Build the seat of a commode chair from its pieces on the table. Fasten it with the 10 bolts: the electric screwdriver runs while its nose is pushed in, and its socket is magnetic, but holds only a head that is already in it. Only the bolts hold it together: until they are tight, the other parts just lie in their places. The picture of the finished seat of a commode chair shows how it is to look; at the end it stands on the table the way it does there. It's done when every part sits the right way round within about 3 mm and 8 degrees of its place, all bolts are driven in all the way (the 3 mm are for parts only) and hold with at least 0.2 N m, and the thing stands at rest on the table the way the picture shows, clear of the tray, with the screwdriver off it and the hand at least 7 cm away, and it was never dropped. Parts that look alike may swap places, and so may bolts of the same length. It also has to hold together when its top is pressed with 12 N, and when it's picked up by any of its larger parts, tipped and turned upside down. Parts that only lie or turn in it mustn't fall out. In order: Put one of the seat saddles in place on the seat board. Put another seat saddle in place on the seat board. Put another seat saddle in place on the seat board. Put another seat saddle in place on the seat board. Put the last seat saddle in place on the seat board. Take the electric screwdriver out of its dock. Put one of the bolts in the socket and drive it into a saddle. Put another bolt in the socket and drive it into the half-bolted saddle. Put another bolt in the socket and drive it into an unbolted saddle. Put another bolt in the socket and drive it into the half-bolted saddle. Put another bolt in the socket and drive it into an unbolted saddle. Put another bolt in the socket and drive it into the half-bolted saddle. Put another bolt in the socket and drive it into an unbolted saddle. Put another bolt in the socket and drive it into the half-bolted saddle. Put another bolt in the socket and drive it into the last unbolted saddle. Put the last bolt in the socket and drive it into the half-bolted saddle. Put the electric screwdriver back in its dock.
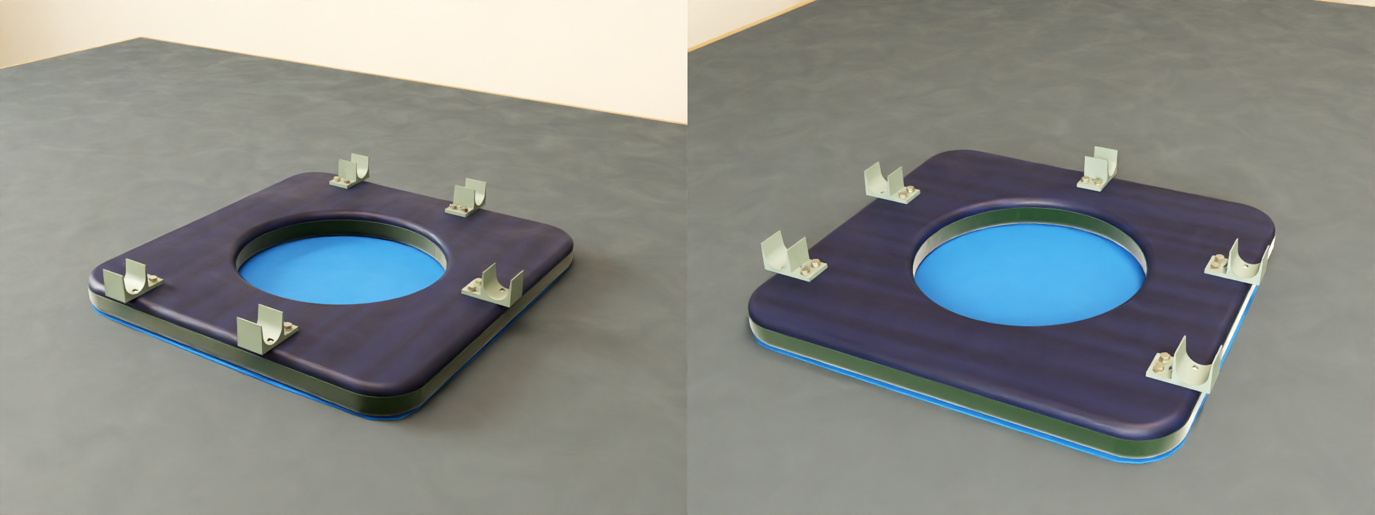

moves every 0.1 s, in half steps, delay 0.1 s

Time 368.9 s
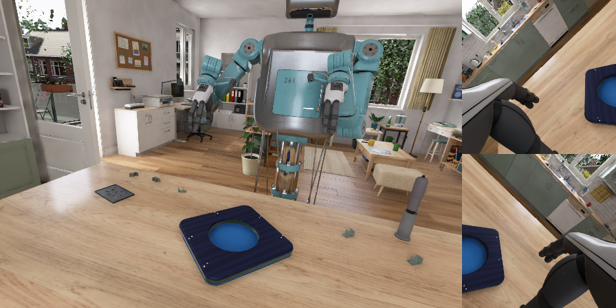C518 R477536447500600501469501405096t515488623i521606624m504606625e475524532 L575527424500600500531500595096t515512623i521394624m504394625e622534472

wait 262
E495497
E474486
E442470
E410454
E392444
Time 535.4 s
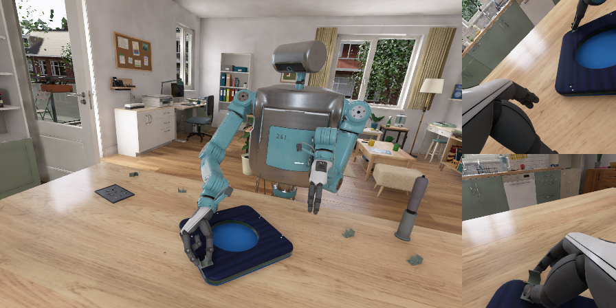C518 R488613373537572441412507453008t515531624i516563625m507545563e484576486 L575590422503600507531492595096t515512623i521394624m504394625e613594476

R500500500
hold
hold
hold
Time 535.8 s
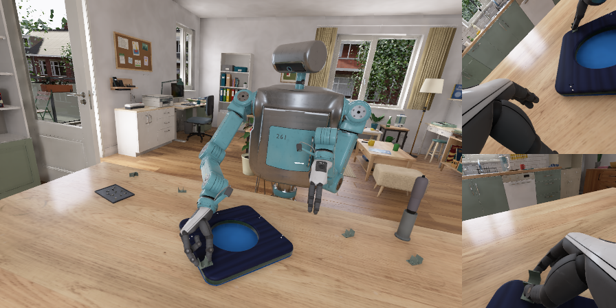C518 R488613373537572441412507453008t515531624i516563625m507545563e484576486 L575590422503600507531492595096t515512623i521394624m504394625e613594476

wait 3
Re559532504
hold
R500508504t500506498
hold
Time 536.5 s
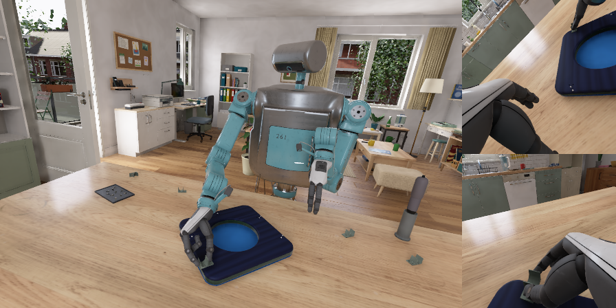C518 R488612373537572441412508453008t516531624i516563625m507545563e491580486 L575590422502600507531492595096t515512623i521394624m504394625e613593476

hold
hold
hold
hold
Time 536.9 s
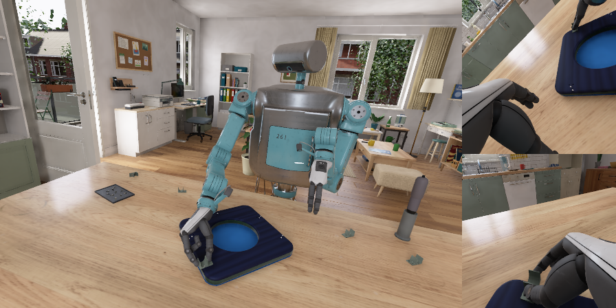C518 R488613373537572441412507453008t515531624i516563625m507545563e492580486 L575590422503600507531492595096t515512623i521394624m504394625e613593476

hold
hold
Rt500506499
hold
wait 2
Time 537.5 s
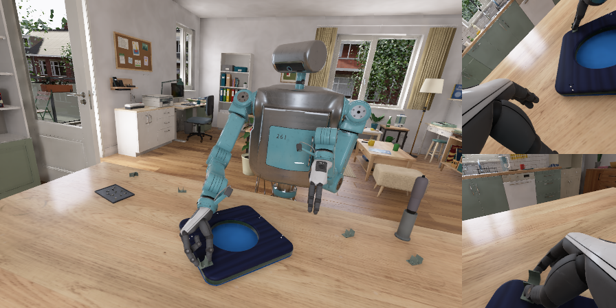C518 R488613373537572441412507453009t515530624i516563625m507545563e492580486 L575590422503600507531492595096t515512623i521394624m504394625e613593476

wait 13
R501502498
hold
R501502498
R500502500
hold
R498504499t501507499
R497504498
R498502499i500494499
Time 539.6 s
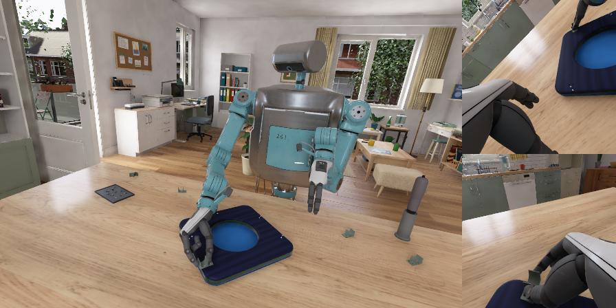C518 R488613373537572441412508453009t515530624i516563625m507545563e492580486 L575590422502600507531492595096t515512623i521394624m504394625e613593476

hold
R501502498
hold
Ri501494498
hold
